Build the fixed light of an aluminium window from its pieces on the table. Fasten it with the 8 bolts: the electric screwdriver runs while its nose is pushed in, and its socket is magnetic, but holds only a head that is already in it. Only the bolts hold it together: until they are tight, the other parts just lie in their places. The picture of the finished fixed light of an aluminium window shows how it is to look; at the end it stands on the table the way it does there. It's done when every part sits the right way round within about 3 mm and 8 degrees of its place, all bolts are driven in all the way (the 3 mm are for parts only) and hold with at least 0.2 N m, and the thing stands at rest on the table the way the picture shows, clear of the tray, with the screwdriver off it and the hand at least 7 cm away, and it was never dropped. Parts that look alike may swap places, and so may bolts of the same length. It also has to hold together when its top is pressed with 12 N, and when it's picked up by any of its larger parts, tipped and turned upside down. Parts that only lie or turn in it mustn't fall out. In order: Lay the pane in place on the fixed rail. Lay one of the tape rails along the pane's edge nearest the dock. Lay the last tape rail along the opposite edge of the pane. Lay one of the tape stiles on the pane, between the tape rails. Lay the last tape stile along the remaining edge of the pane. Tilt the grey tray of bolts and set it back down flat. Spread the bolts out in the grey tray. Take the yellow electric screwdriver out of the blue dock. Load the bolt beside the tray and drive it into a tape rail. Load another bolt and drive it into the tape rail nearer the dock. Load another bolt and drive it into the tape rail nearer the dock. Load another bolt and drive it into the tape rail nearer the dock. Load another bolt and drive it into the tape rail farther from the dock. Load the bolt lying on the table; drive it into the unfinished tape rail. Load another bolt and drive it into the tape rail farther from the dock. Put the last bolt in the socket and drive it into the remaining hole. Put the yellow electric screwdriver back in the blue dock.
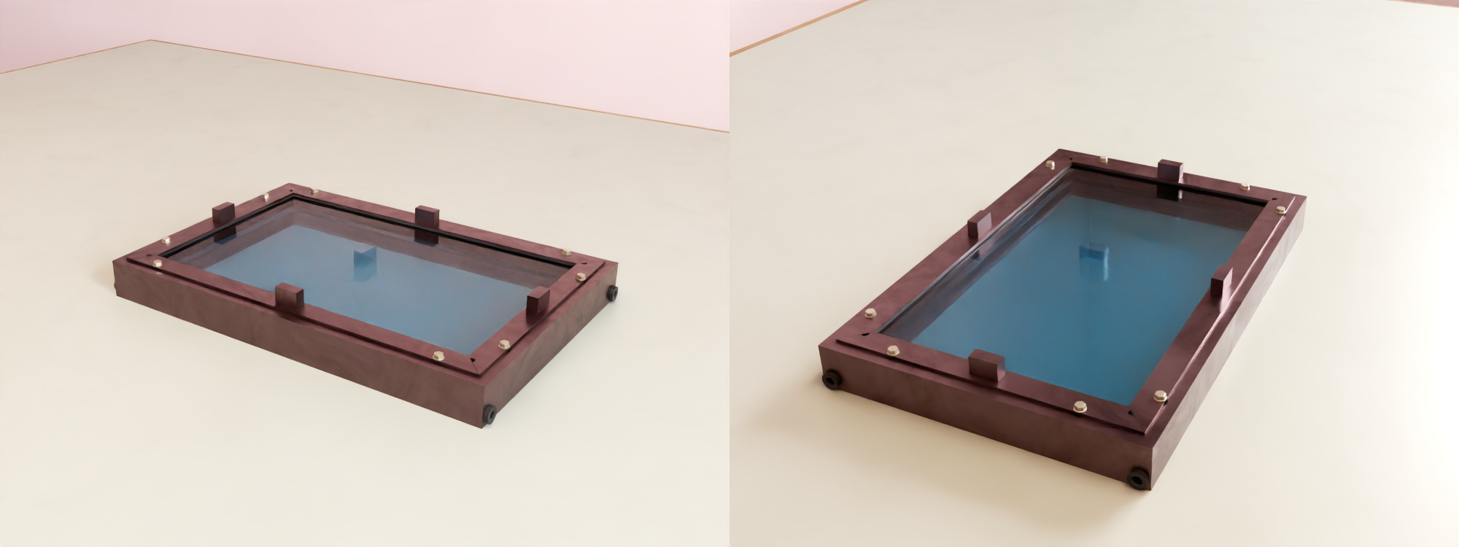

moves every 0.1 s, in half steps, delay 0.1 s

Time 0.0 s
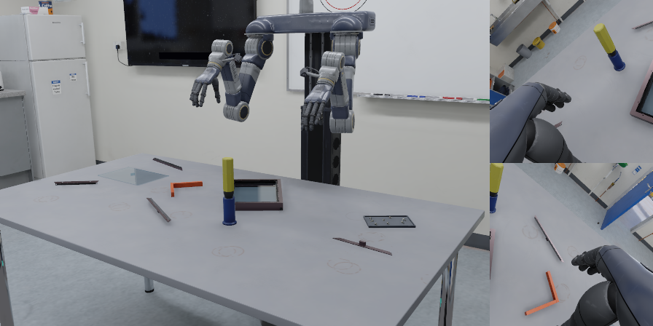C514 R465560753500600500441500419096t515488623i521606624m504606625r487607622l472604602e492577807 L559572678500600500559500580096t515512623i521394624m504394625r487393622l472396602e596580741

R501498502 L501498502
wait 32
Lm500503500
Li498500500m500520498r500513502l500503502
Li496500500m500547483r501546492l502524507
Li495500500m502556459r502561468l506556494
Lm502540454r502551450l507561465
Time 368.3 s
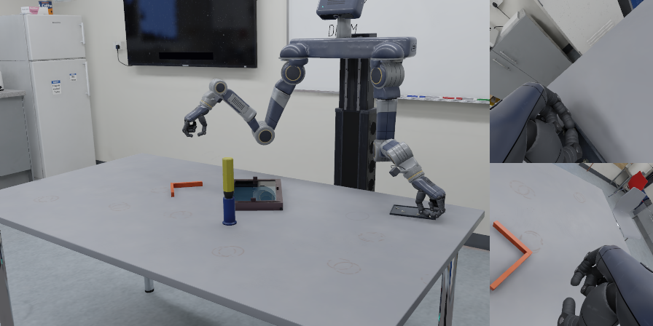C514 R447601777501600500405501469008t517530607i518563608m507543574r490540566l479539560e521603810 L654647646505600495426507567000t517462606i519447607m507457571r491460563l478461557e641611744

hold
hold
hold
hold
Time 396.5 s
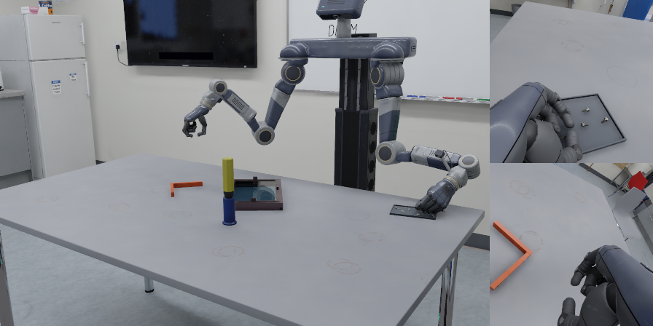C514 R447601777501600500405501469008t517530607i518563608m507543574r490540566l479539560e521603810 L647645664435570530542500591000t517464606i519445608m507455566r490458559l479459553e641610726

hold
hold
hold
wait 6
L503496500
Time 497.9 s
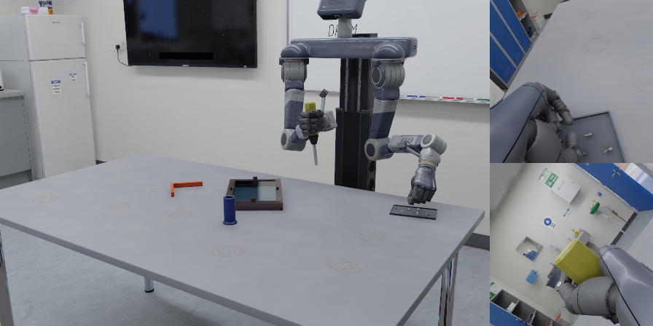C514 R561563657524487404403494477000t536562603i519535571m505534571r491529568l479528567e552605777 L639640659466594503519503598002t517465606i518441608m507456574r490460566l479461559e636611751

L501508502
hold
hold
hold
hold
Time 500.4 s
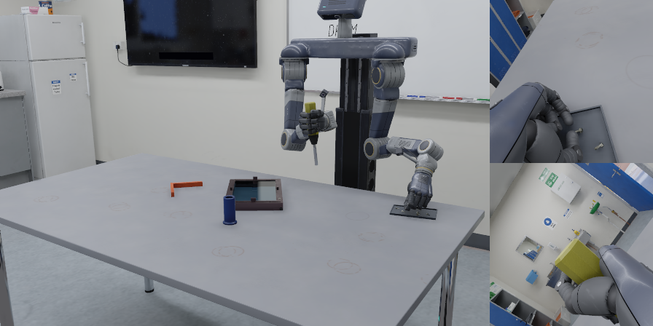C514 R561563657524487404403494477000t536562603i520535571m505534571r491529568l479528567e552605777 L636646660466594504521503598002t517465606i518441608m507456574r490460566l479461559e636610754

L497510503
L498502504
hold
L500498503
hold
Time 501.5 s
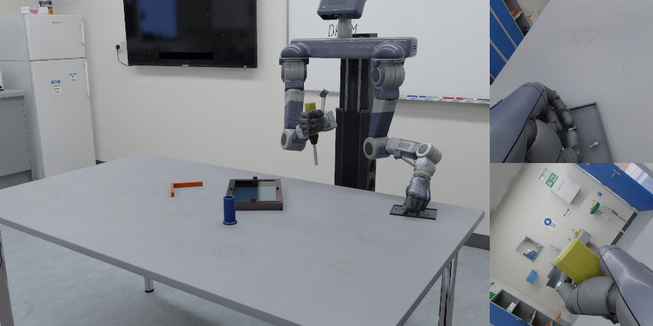C514 R561563657524487404403494477000t536562603i520535571m505534571r491529568l479528567e552605777 L636648660466594504522503597001t517465605i518441608m507456574r490460566l479461559e636610755

hold
Lt500501502
hold
Rr498513482
Lt500501502
hold
Ri501509482
Lt499497502i500504500
L498504504t499496501i500505500
L500502503t500496501i501505500
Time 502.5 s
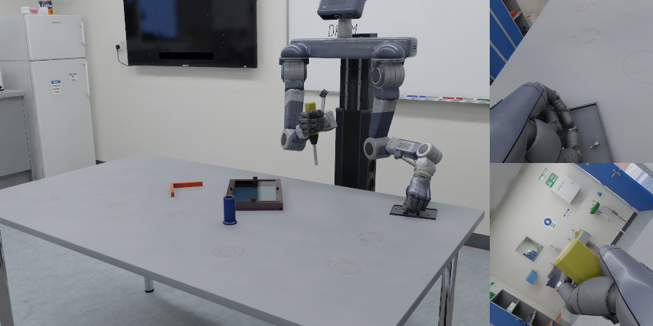C514 R561563657524487404403494477000t536562603i519535571m505534571r491529568l479528567e552605777 L636648660466594505522503597001t518465606i518442608m507456574r490460566l479461559e636610754

Rr499513482 Li501505499
Lt499502501i500502500
Lt499501499i500502499r500500499
Lt499501500m500500499r500499498l500499499
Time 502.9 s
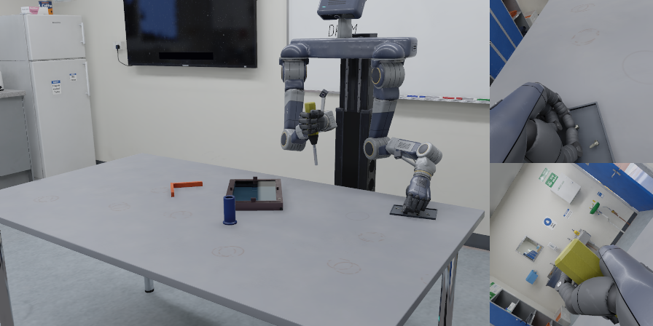C514 R560563657524487404403494477000t536562603i519535571m505534571r491529568l479528567e552605777 L636648660466594505522503597000t518461606i519447608m507456574r490460566l479461559e636610754

Li500502499m500500498l500499498
Lr500499498
Li500501500m500500498
hold
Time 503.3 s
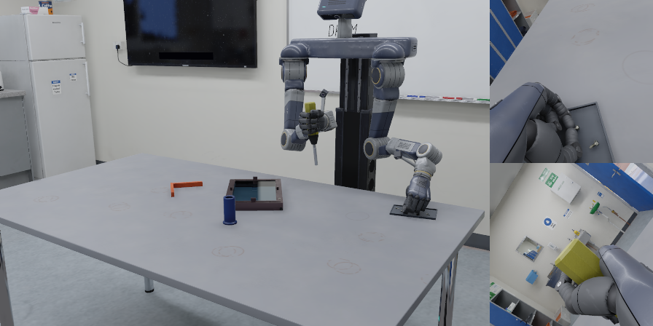C514 R560563657524487404403494477000t536562603i519535571m505534571r491529568l479528567e552605777 L636648660466594505522503597000t518462605i519448607m507456572r490459564l479460558e636610754

Ri502509481
hold
Lt500499500i501502499
Lt500496499i501504498m500500498r499500497l500500498
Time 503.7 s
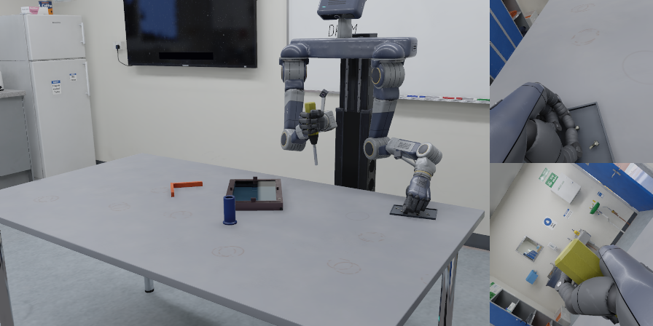C514 R561563657524487404403494477000t536562603i520535571m505534571r491529568l479528567e552605777 L636648660466594505522503597000t518462605i519448607m507456571r490459564l479460557e636610754

L500498503t500496498i501505497m500500497
L498490504l501499498
L498482504t500495498m500500497r500500497l501499498
Ri501509482 L500474503m500500497l501499498
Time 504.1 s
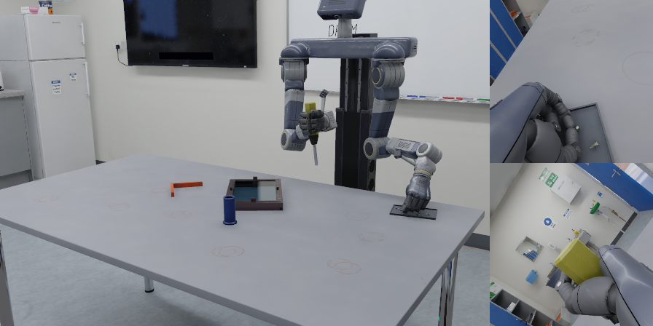C514 R561563656524487404403494477000t536562603i520535571m505534571r491529568l479528567e552605777 L635647660466594505522503597000t518461606i519449607m507456568r490459561l479460555e636610754

L501474502m500500497r500499497l500500498
L503484503m500500497r500499497l500500498
Ll500500498
Lm500499498r500499498l500499498
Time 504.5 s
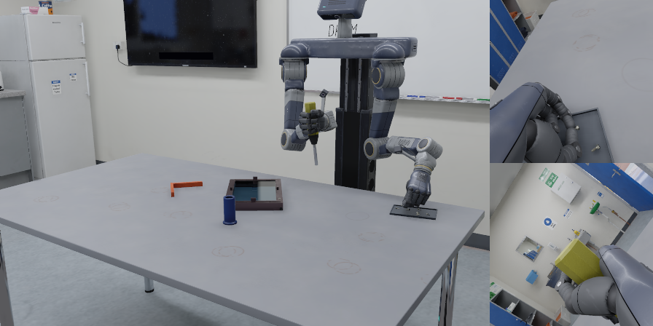C514 R561563657524487404403494477000t536562603i520535571m505534571r491529568l479528567e552605777 L636643660466594505522503597000t518461606i519448608m507456564r490458557l479459552e636610754

hold
Lr500499499
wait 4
L498492501
L498476501
L494458502500500503500
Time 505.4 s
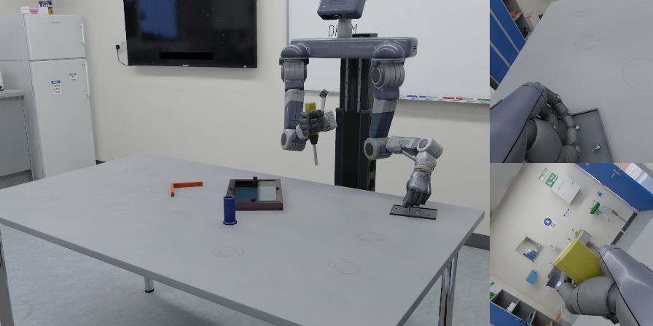C514 R561563656524487404403494477000t536562603i520535571m505534571r491529568l479528567e552605777 L636642660466594505522503597000t518461606i519448608m507455563r490457556l478458551e636611753

L480444504506504510500
L460442505512510521500
L434458503521516534500
L414476504529520544500
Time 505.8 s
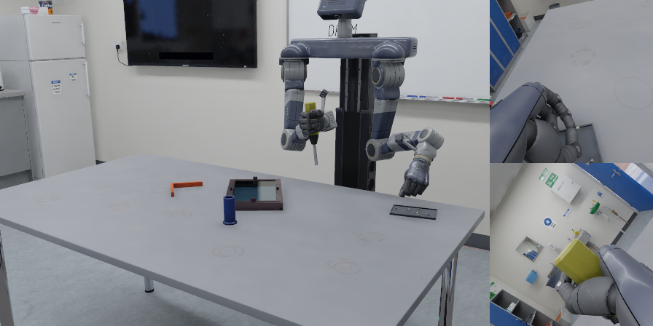C514 R561563657524487404403494477000t536562603i520535571m505534571r491529568l479528567e552605777 L631632660459591510525501597000t518461606i519448608m507455563r490457556l478458551e638611749

L405482505530522548500t501495497
Ri500509482 L403482506531522549500
L401480507531522550500
L403480506530522551500
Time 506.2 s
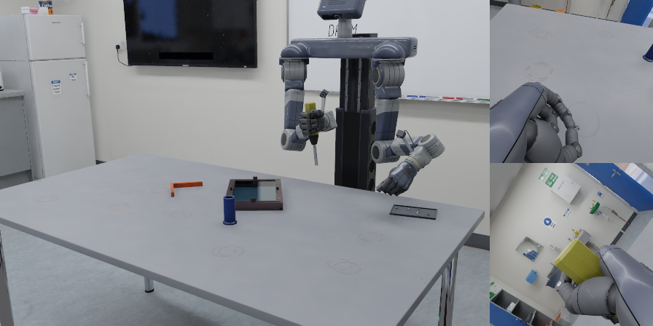C514 R561563656524487404403494477000t536562603i519535571m505534571r491529568l479528567e552605777 L607626662433562540544490589000t518461606i519448608m507455563r490457556l478458551e640611737

L404484507528520549500
L406486509530520548500
L403486509530520548500
L400486509530520548500i501505498
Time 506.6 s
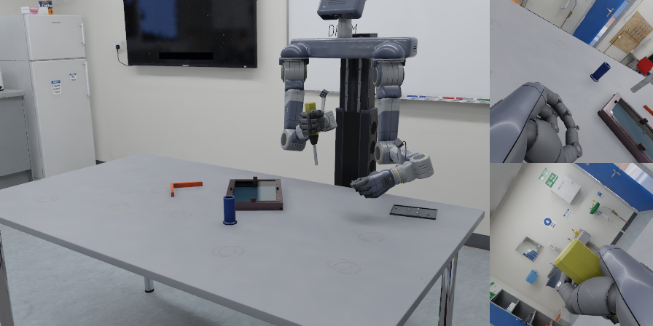C514 R561563656523487404403494477000t536562603i519535571m505534571r491529568l479528567e552605777 L588622664426529560560490579000t518461606i519449607m507455563r490457556l478458551e640610731

Rt499511493i501509482 L400486509530520548500
L407486511527518545500
L426482515520512533500
L447478518511506519500
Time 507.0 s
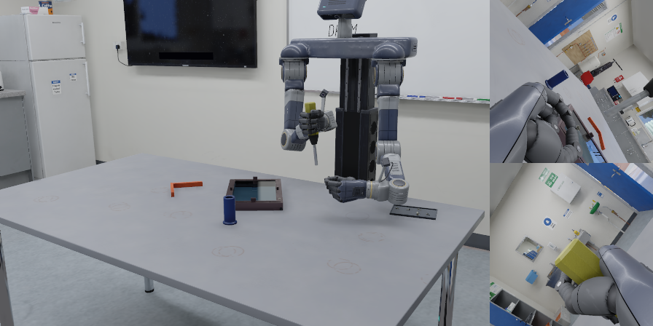C514 R561563656523487404403494477000t536562603i519535571m505534571r491529568l479528567e552605777 L568617666434488574575497566000t518461606i520449608m507455563r490457556l478458551e636607720

L470476517505502509500
L486478514
hold
L498496504
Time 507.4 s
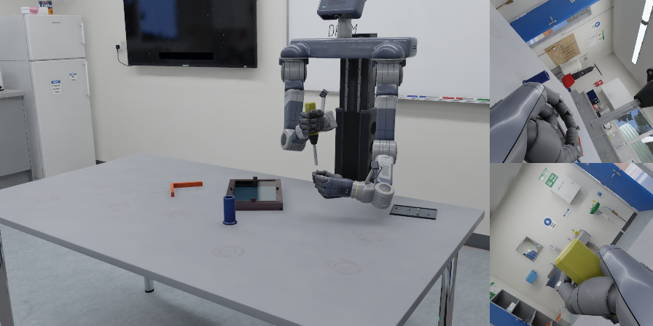C514 R561563657524487404403494477000t536562603i519535571m505534571r491529568l479528567e552605777 L560612669438477575577501564000t518461606i520449608m507455563r490457556l478458551e633607720

Rt498511493
hold
hold
hold
hold
hold
Ri502509482
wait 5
Rl498512477
Ri501509482
hold
L501498502500494500500i500504498
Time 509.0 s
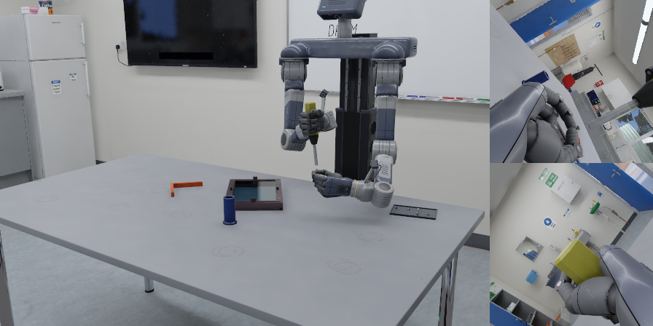C514 R561563657524487404403494477000t536563603i520535571m505534571r491529568l479528567e552605777 L560612669438478575577501564000t518461606i520449608m507455563r490457556l478458551e633607720

L503498503500490500500
L502498506500484500500
L501500504502478499500
L501502504502474499500
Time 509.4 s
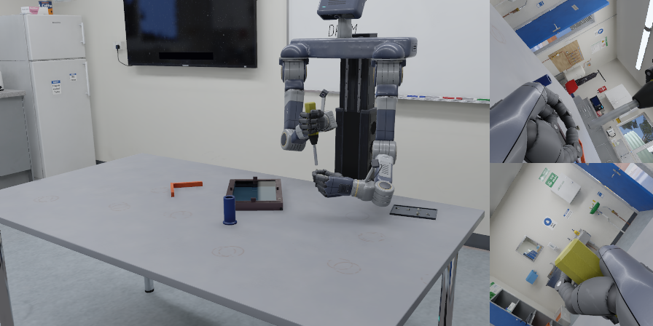C514 R561563656524487404403494477000t536563603i520535571m505534571r491529568l479528567e552605777 L560612669432478570572501570000t518461606i519449608m507455563r490457556l478458551e634609724

Rt497511494 L501502504500472500500
Rl499512477 L502502506500472500500
L501502507502472499500
L501502507502470499500
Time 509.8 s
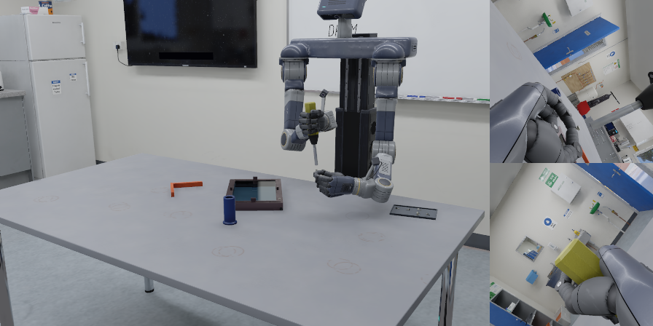C514 R561563657524487404403494477000t535562604i520535571m505534571r491529568l479528567e552605777 L560613669418478553554499584000t518461606i519449608m507455563r490457556l478458551e638611739

L502502506500470500500
L501504504500474500500
Rr498513481 L500504506500476500500
Ri501509481 L500502506500482500500
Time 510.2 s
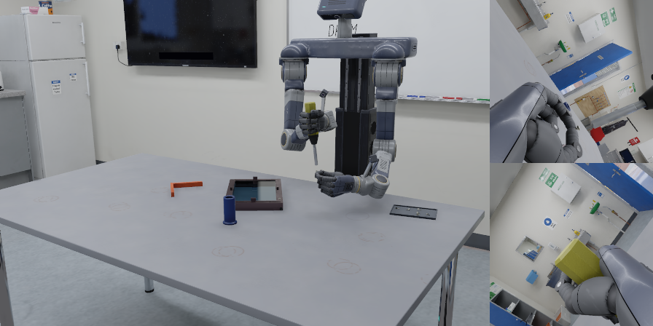C514 R561563657524487404403494477000t535562604i520535571m505534571r491529568l479528567e552605777 L559613669410478536538499593000t518461606i519449608m507455563r490457556l478458551e640611746

Rt498512492 L500500503502488499500
L500498503500494500500
L498498504500498500500
L500500503
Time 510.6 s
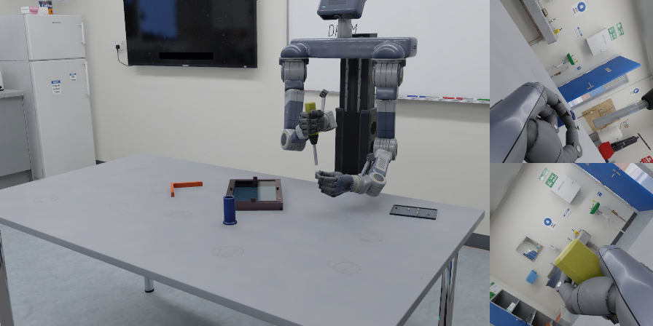C514 R561563657524487404403494477000t535562604i520535571m505534571r491529568l479528567e552605777 L559614669406478527528499596000t518461606i519449608m507455563r490457556l478458551e643611751

hold
Rt499511493
Rr499513482 L500498503
hold
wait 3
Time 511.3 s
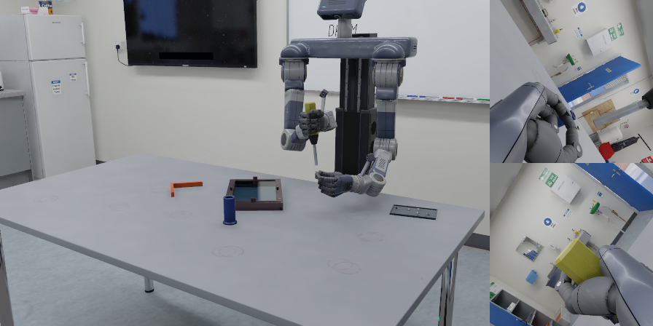C514 R561563657524487404403494477000t536563603i519535571m505534571r491529568l479528567e552605777 L559614669406478527528498596000t518461606i519449608m507455563r490457556l478458551e643611751

hold
hold
hold
hold
Rt498511493
hold
hold
hold
Ri500509482
hold
Lt501494496
hold
Ri501509482
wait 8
Rl498512477
Rm501510483
Rt498511493 L500496503500504500500
L501496502500510500500
Rm500510483 L501496502500518500500
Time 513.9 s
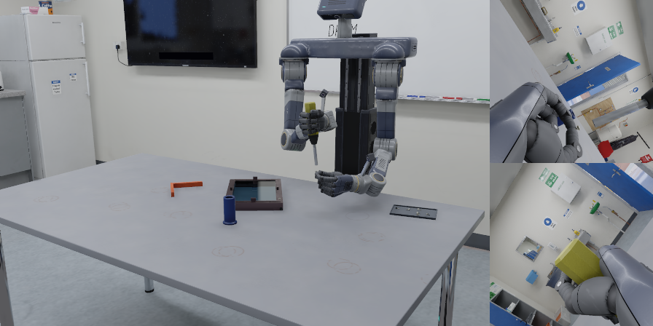C514 R561563657524487404403494477000t536563603i519535571m506534571r491529568l479528567e552605777 L559614669407478530531498595000t518461606i519449608m507455563r490457556l478458551e642611750

L501494502500524500500
L501492502500526500500
Rl499512477 L500492503500528500500
L500494503500530500500
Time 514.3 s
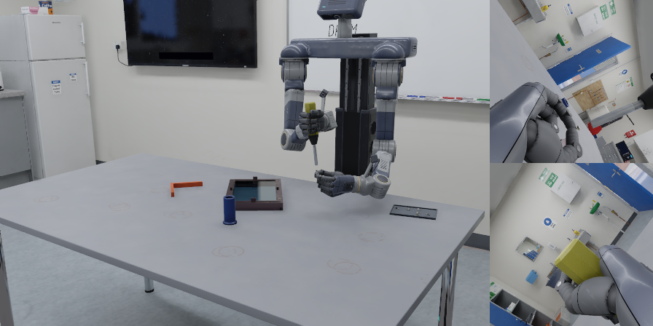C514 R560563656524487404403494477000t536563603i519535571m506534571r491529568l479528567e552605777 L560613670413478545546498589000t518461606i519449608m507455563r490457556l478458551e639611744

L500494503500530500500
Ri502509482 L500492503500528500500
L500492503500528500500
Rr498513483 L500494503500526500500
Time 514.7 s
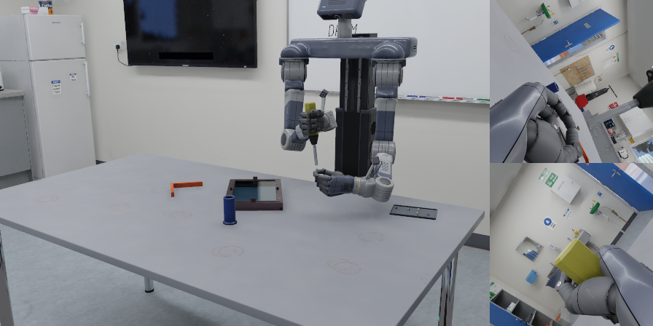C514 R561563656524487404403494477000t536563603i520535571m506534571r491529568l479528567e552605777 L560612670425477562565497576000t518461606i519449608m507455563r490457556l478458551e636610733

L498494504500524500500
Ri501509482 L498494504500518500500
Rt497511494 L498494501500512500500i500503498
hold
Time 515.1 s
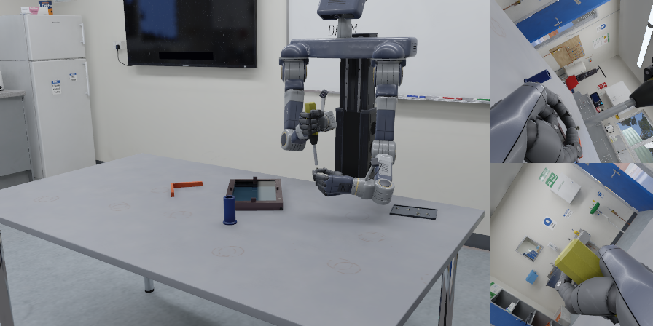C514 R561563656524487404403494477000t536563603i520535571m506534571r491529568l479528567e552605777 L560611671436477573576497565000t518461606i519449608m507455563r490457556l478458551e633608724

hold
hold
hold
hold
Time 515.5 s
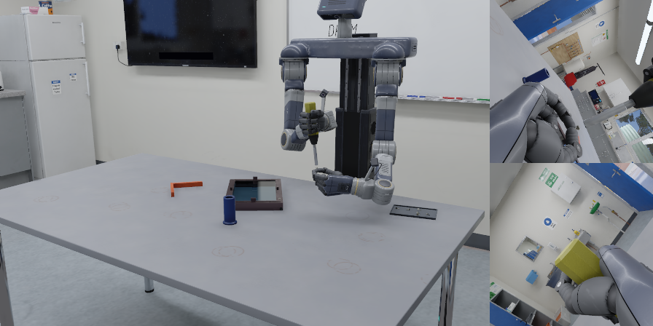C514 R561563657524487404403494477000t535562604i520535571m506534571r491529568l479528567e552605777 L560611671437477574577497564000t518461606i519449608m507455563r490457556l478458551e633608723

hold
hold
Rt498512492
Rm499510483
Rr499513482
hold
Rm500510483
Rt499511493
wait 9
Rt498511493 Lt501493496i501505498
Ri501509482 L504496502497500497500t502488493i502509495m500500501r500500501l500500501
L506494500496500495500t503484489i503514491
L503492500t503483488
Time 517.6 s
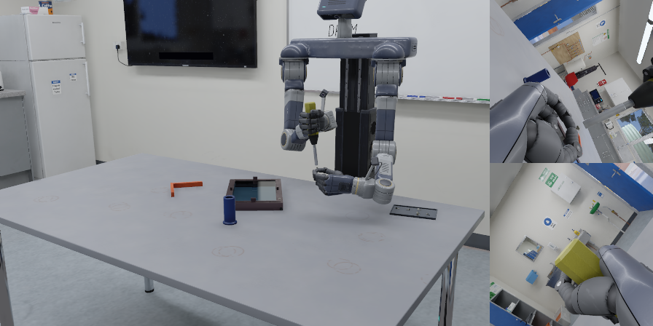C514 R561563656524487404403494477000t536563603i520535571m505534571r491529568l479528567e552605777 L561610670437478574577497564000t518461606i519449608m507455563r490457556l478458551e633608723

L500490503499502498500t503482488i504515490m500500499r500500499
Rm501510483 L498490504i503515490l500500499
L498492504
L498494504
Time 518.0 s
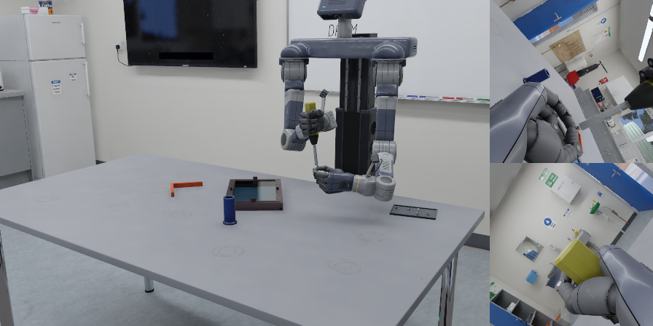C514 R561563656524487404403494477000t536563603i520535571m506534571r491529568l479528567e552605777 L561609670437480575577496564000t518461606i519449608m507455563r490457556l478458551e633608723

L498496504
Rm500510483 L497496505
L497496505
L497496505
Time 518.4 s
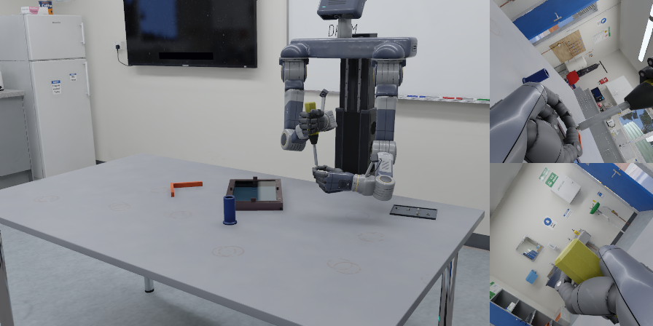C514 R561563657524488404403494477000t536563603i520535571m506534571r491529568l479528567e552605777 L560609671437480575577496564000t518461606i519449608m507455563r490457556l478458551e633608723

L497496505
L497496505499500498500
L497496505497500497500
L498496504495500494500
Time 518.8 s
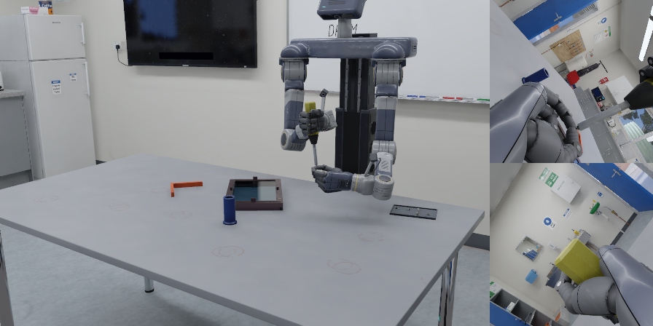C514 R560563656524488404403494477000t536563603i520535571m506534571r491529568l479528567e552605777 L560608671437480575577496564000t518461607i519449608m507455563r490457556l478458551e633608723

Rt497511494 L501496502491500489500
L504494502491500486500
L504494502491500486500
Ri500509482 L503494500493500488500
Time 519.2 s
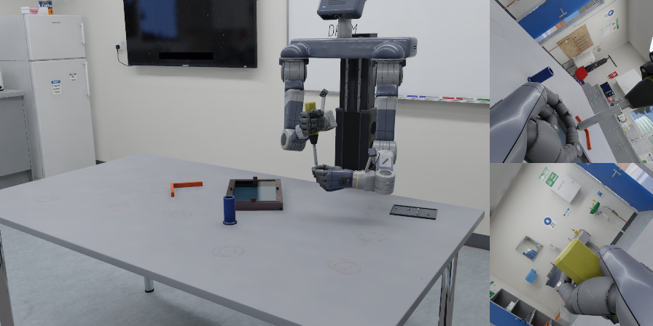C514 R561563656524488404403494477000t535562604i520535571m506534571r491529568l479528567e552605777 L560609671436491576577493564000t518461607i519449608m507455563r490457556l478458551e634608724

Rl498512477 L503496500494500490500
L501496502496500495500t503482487
Rt498512492m499510483 L500496503498500501500
L498494504
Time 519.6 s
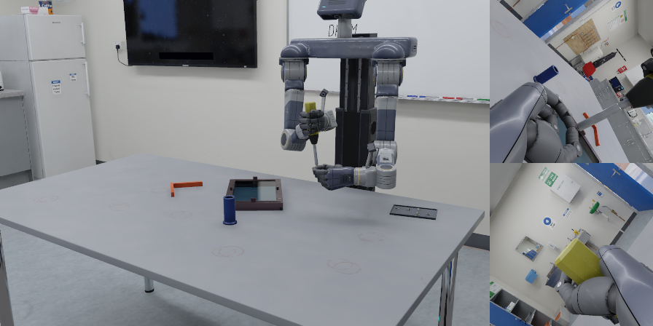C514 R561563656524488404403494477000t535562604i519535571m506534571r491529568l479528567e552605777 L561609671435496576576491564000t518461607i519449608m507455563r490457556l478458551e634608723

Ri501509482 L497490505501500502500
L498488507
Rm500510483 L498488507
Rt499511493r498513483 L500488506
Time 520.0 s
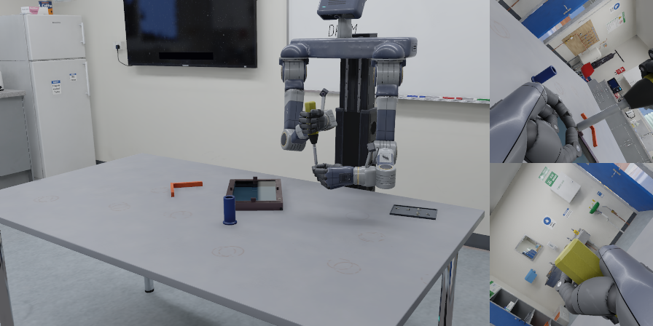C514 R561563657524489404403494477000t535563604i519535571m505534571r491529568l479528567e552605777 L560608671435494576576492564000t517461606i519449608m507455563r490457556l478458551e634608724

L498488504500500503500
hold
L498494504t502486492i503516487
Rl499512477 Lt502487492i503514489
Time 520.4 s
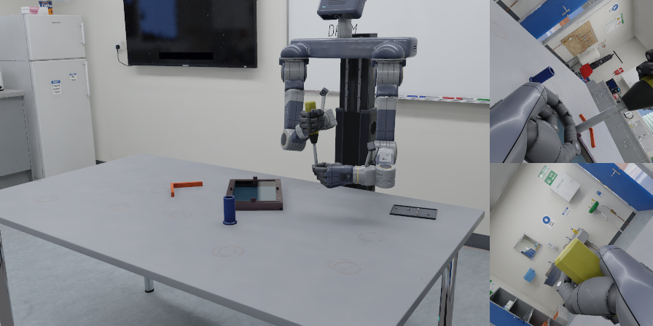C514 R561563657524490403403495477000t536563603i519535571m505534571r491529568l479528567e552605777 L560607671436494576576492564000t518458605i520450607m507455563r490457556l478458551e634608724

L500496503500500500500t502488493i503512491m500500501
L500500503t502489494r500500501l501500501
R500496503501500502500 L500498503t502490494i503512492
Li502510493m500500501
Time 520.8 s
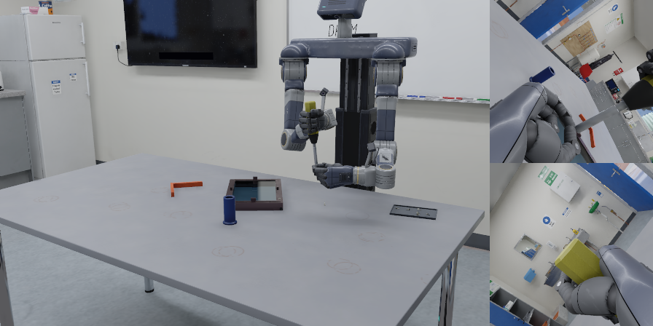C514 R561563656524490403403494477000t536563603i519535571m505534571r491529568l479528567e552605777 L560607671436493576577492564000t517458605i519450607m507455563r490458556l478458551e634608724

Lr500500501
R500500506499500498500t498511493 Lm500500501l500501501
Rr499513483 Lt502489493i502511492
Lt502488493i502512491
Ri502509482m501510483 Ll501500500
